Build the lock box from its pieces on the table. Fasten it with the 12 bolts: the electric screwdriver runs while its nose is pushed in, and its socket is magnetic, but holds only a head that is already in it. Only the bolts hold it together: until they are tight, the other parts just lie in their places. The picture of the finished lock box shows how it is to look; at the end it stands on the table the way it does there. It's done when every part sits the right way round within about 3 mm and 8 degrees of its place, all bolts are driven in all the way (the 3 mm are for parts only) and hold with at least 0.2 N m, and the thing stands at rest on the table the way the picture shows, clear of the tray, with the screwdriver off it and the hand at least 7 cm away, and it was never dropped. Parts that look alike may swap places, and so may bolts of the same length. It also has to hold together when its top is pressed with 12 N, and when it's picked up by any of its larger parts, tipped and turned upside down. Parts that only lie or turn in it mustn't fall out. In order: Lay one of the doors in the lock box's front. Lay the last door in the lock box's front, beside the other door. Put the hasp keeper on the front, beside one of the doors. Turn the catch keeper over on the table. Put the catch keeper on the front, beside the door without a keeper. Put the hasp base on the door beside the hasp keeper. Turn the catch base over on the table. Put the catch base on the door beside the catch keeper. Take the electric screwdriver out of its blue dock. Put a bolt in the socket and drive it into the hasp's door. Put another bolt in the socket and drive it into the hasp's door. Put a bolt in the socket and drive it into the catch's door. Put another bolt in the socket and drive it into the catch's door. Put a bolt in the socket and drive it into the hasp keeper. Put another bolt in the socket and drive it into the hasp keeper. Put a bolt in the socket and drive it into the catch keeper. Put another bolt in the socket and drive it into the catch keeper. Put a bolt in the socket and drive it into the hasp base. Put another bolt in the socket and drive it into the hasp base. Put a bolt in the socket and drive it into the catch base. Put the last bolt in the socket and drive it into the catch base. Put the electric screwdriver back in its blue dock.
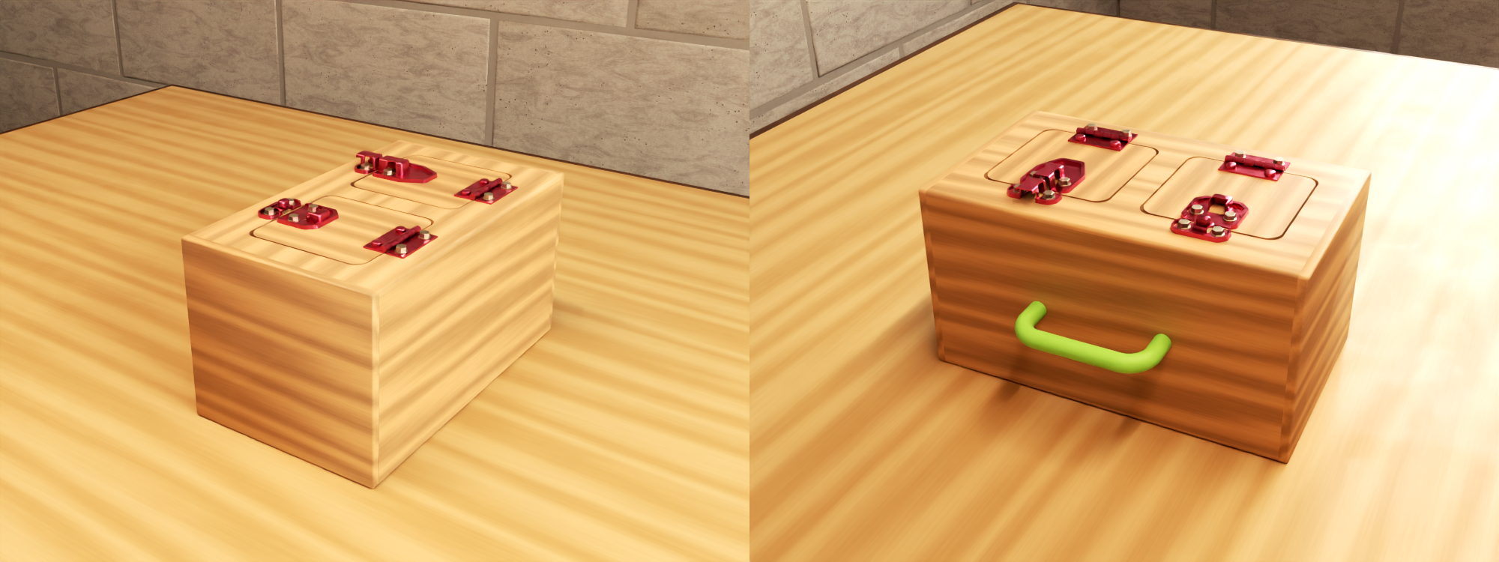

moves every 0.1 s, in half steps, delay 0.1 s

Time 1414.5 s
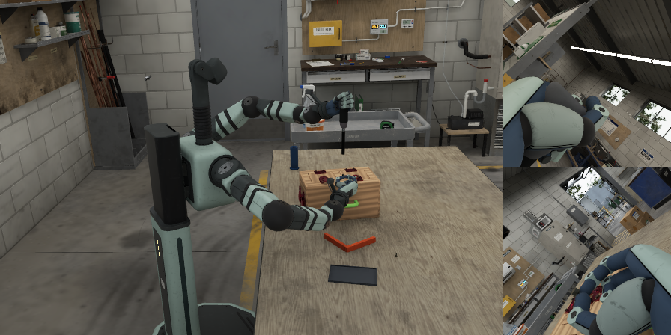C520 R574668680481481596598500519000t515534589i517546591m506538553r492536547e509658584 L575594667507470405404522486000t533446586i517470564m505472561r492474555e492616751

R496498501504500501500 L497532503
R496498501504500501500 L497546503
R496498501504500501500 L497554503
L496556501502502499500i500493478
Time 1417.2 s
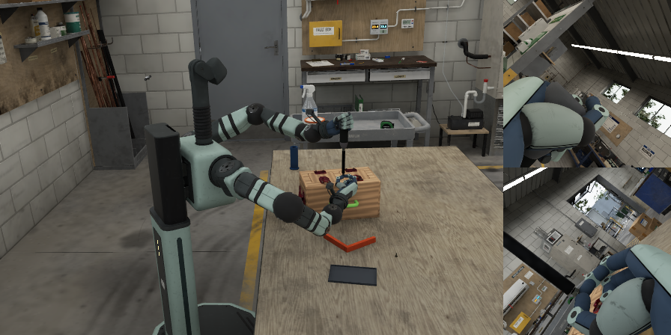C520 R574667681484465592599496516000t515534589i517546591m506538553r492536547e522653592 L575612668506470405403522487000t533446586i517470564m505472561r492474555e496623752

R494494502
R496494499502500499500
R496494499
R496494501
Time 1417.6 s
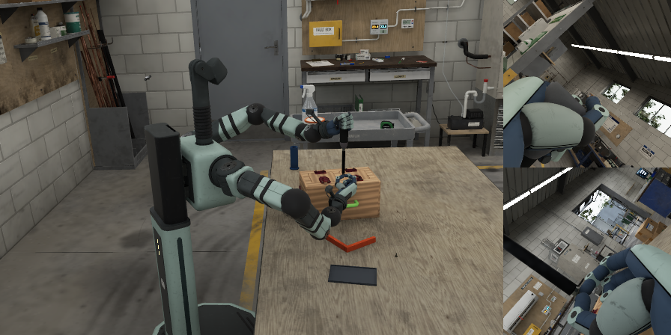C520 R574667681484461591599495515000t515534589i517546591m506538553r492536547e523653593 L575612668506470405403522487000t533446586i517470564m505472561r492474555e496623752

R499496503
R499496504t502506497
Lm500490484
R497498503498500501500
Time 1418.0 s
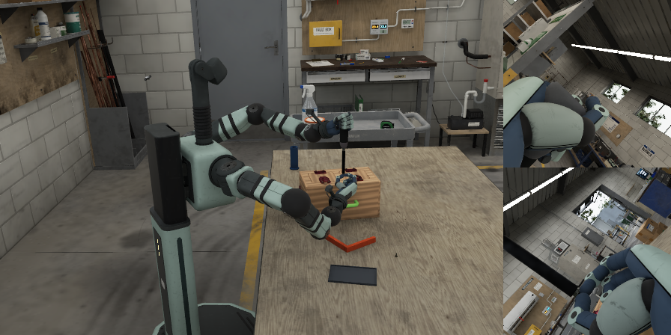C520 R574666682484461591599495515000t515534589i517546591m506538553r492536547e523653594 L575612668506470405403522487000t533446586i517470564m505472561r492474555e496623752

R497498503496500501500
R499498503492500503500 Lr502489487
R498498501489500506500i500495498
R497496499485500507500t501506496
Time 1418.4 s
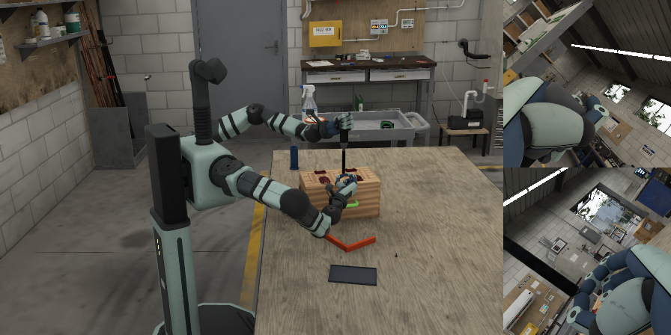C520 R574666682485463592599497515000t516534590i517545590m506538553r492536547e522653592 L575612668506471405403523487000t533446586i517470564m504472561r492474555e496623752

R496496499482500508500 L496496499498500501500
R495496497481500506500
R495496497483500506500
R493498498
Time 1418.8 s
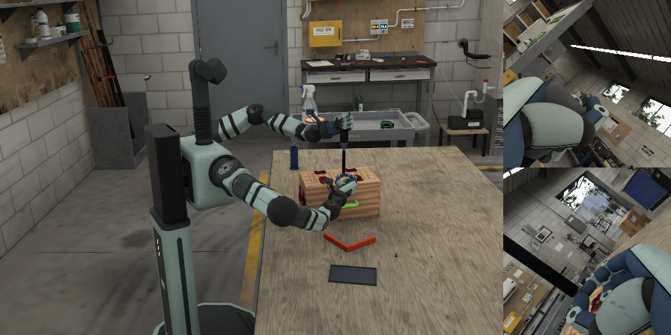C520 R574666681487474596599505515000t516534590i516545591m506538553r492536547e509658584 L575612668506470405404523487000t533446586i517470564m504472561r493474555e496623752

R496498499496500501500
hold
R497496499 Lr501489487
R496496499 Li500493478
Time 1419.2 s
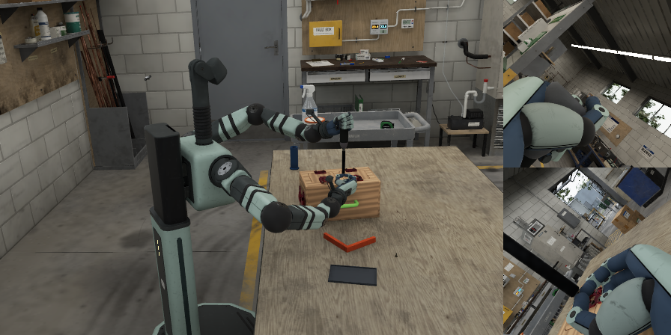C520 R574667681487477597599507515000t516534590i516545591m506538553r492536547e508659584 L575612668506470405403522487000t533446586i517470564m504472561r493474555e496623752

hold
hold
Lt495490494
hold
hold
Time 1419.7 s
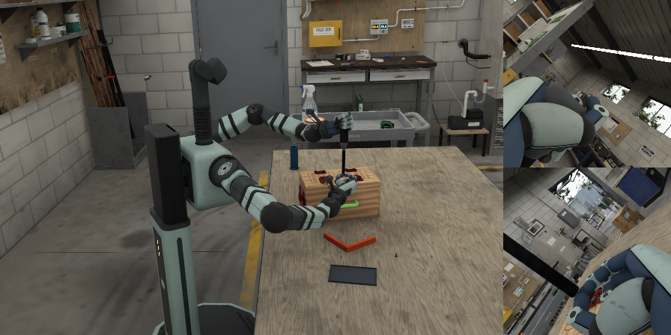C520 R574666681487477596599507515000t516534590i516545591m506538553r492536547e508659584 L575612668506470405403522487000t532446586i516470564m505472561r493474555e496623752

hold
Lm501490485
hold
Lr501489486
hold
Rt500506496 Lt496490494
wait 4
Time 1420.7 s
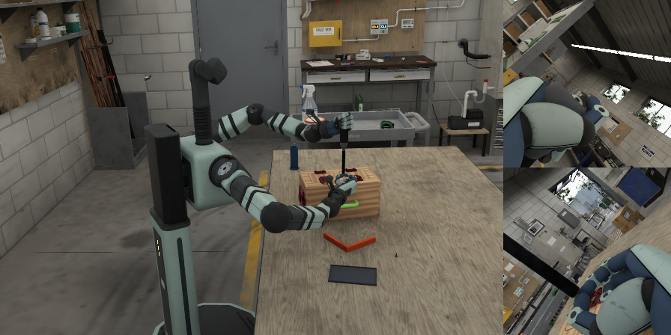C520 R574666681487477596599506515000t515534590i516545591m506538553r492536547e508659584 L575612668506470405403522486000t532446586i516470564m505472561r493474555e496623752

hold
hold
Lr500489486
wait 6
Li501493478
Lm500490484
hold
Lt496490494
hold
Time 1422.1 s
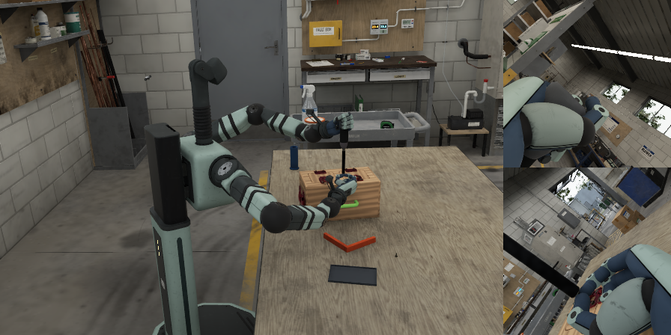C520 R574666681487477596599507515000t515534590i516545591m506538553r492536547e508659584 L575612668506470405403522486000t533446586i517470564m504472561r492474555e496623752

hold
Lr501489487
hold
hold
Lm501490484
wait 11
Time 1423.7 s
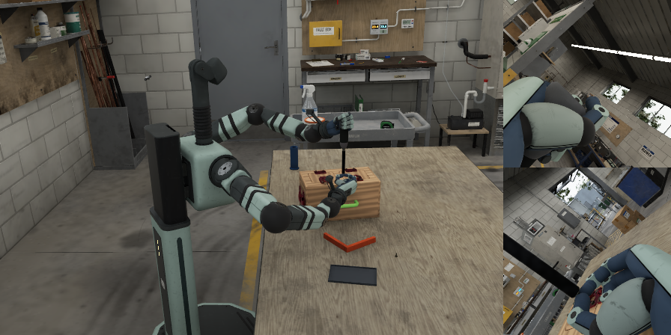C520 R574666681487477596599507515000t515534590i516545591m506538553r492536547e508659584 L575612668506470405403522487000t533446586i517470564m505472561r492474555e496623752

hold
hold
hold
hold
hold
hold
hold
hold
Ri501495497
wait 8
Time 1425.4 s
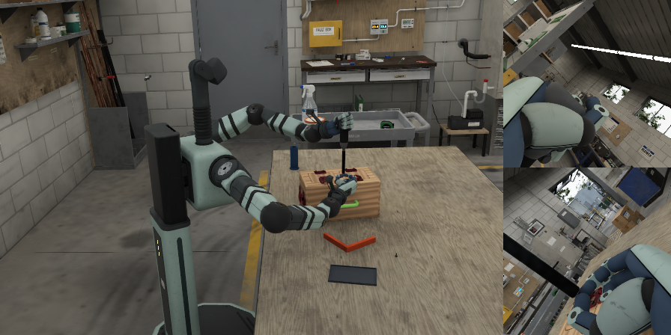C520 R574666681487477596599507515000t515534589i516545591m506538553r492536547e508659584 L575612668506470405403522486000t533446586i516470564m505472561r492474555e496623752

hold
Li500493478
hold
Lt497490494
hold
hold
Lt496490494
hold
hold
hold
hold
hold
Lt495490494
hold
hold
hold
hold
hold
hold
Li501493478m500490485
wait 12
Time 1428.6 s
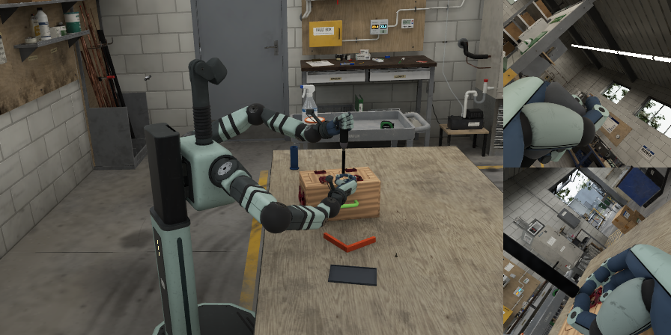C520 R574666681487477596599507515000t515534589i516545591m506538553r492536547e508659584 L575612668506470405403522486000t533446586i517470564m504472561r492474555e496623752

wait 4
Rt500505497i501496497
Rt500502499i500498499
Rt500499500i500501500 Lt496490494m501490484
hold
Rt500499500i500501500
Rt500498500i500502500
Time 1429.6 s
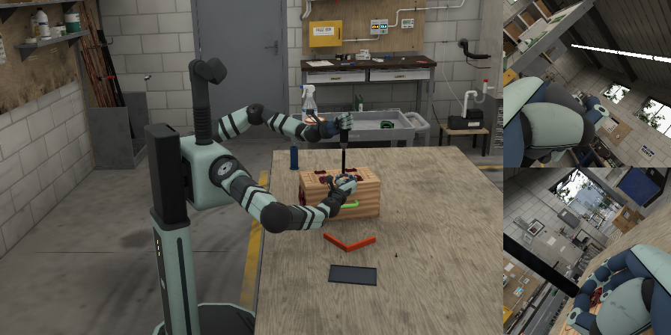C520 R574666681487477596599507515000t515533589i516546591m506538553r492536547e508659584 L575612668506470405403522486000t533446586i517470564m505472561r492474555e496623752

Rt500497500i499503500
Rt500495500i499505500m500499502r500499502
Rt500495501m500500505r500498505
Ri500503501m500500505r500498506
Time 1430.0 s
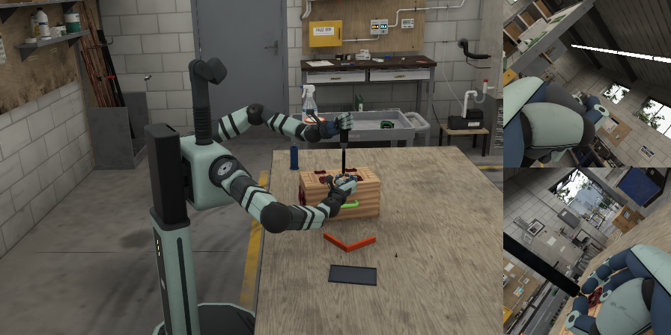C520 R574666681487477596599507515003t515529590i515551591m506537555r492535549e508659584 L575612668506470405403522486000t533446586i517470564m505472561r492474555e496624752

Ri500502501m500500505r500499505
Rt500499500m500500504r500500504
Rm499499504
hold
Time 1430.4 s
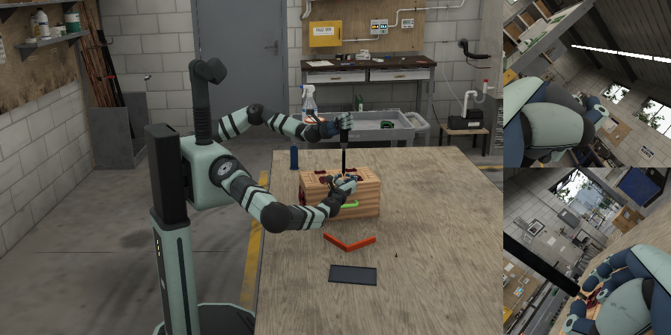C520 R574666681487477596599507515006t515526590i515553592m506537561r492534555e508659584 L575612668506470405403522486000t533446586i517470564m505472561r492474555e496624752

hold
R497500497 L496494501
R498502494 L496492501
R499506485498500501500 L494488502
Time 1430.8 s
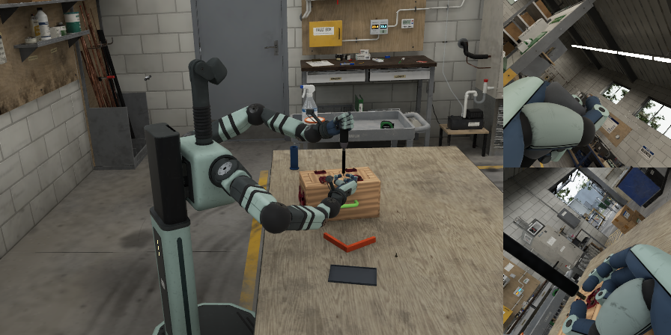C520 R574667681487477597599507515006t515526590i515553592m505536562r492534555e508659584 L575612668506470405403522486000t533446586i517470564m505472561r492474555e496624752

R501510478496500499500t500501500i500498500 L494486506502498499500
R509518463489504497500i500498499 L489490518502494499500
R516526453480506496500t500504499i500496498m500501499r500500499 L485498530502492499500
R526534439466512494500t500507498i501494497m501500497r500500498 L482508546502488499500
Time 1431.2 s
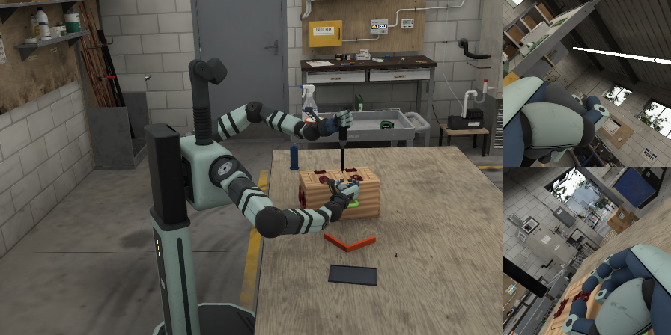C520 R576671673489485598599507512004t515528590i515551591m505536562r492534555e502663581 L574610671510470405404522483000t533446586i517470564m505472561r492474555e494621755

R533542430454516494500t500507497i501494497 L479516558500486500500
R537544427446518495500i501495498m500500497r500500498 L475522565500484500500i500493478
R538546426442518496500t500496502i499503503m500500502r500500502 L475528570500482500500
R542548425438520498500i499505503m500500502 L478530566502482499500
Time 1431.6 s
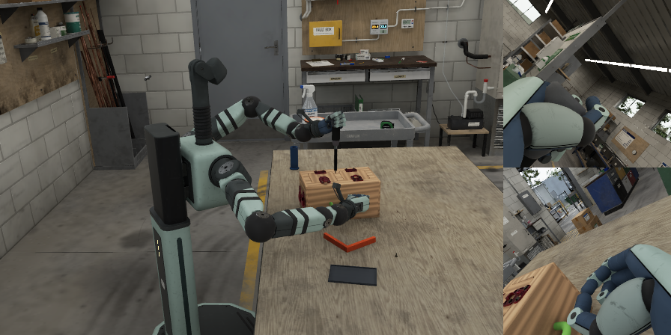C520 R585682658502523597600505497000t515533588i516546589m505536559r492534553e495664579 L570615685521470407407522471000t533446586i516470564m505472561r492474555e490617766

R545550426437520502500m500500503 L482530559502486499500
R544552428439520506500 L484526546499490498500
R544552428439522506500 L488522534499492498500
R543552427437522508500 L491516518502494499500
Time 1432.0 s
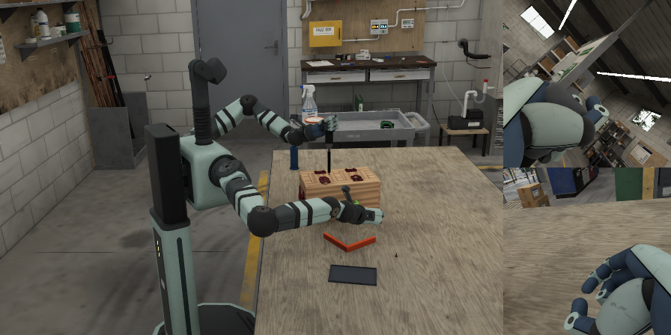C520 R595695641514563576598503480002t515529590i515551592m505536562r492534555e500659580 L568622695530470409410523463000t533446586i516470564m505472561r492474555e488618772

R544550428439522512500 L494508506
R542550435444522515500 L496504501
R540550442448520513500
R531546454458516512500 L496498501500500500500
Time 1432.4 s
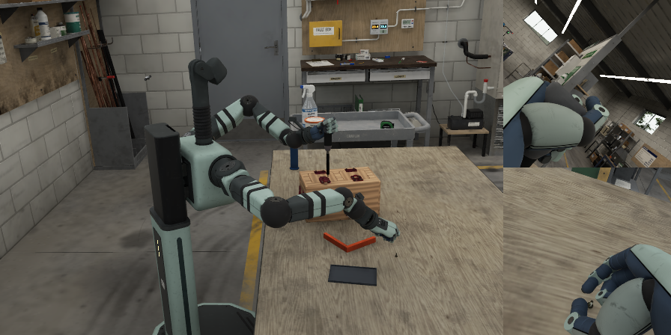C520 R603706627515587546594502466002t515529590i515551592m505536562r492534555e508655584 L568623696531470410410523462000t533446586i516470564m505472561r492474555e488619773

R522536465470512510500 L496496501
R510526480481508506500
R502516493491504503500
R497506499
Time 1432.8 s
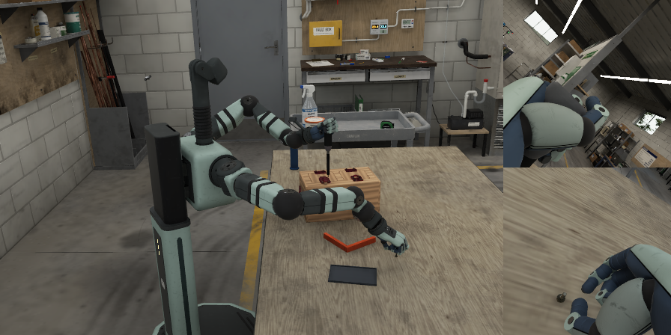C520 R608714620512596527591500459002t515529590i515551592m505536562r492534555e517652589 L568623696531470410410523462000t533446586i516470564m505472561r492474555e488619773

R498500501
hold
hold
Li501493478
hold
Lm500490485
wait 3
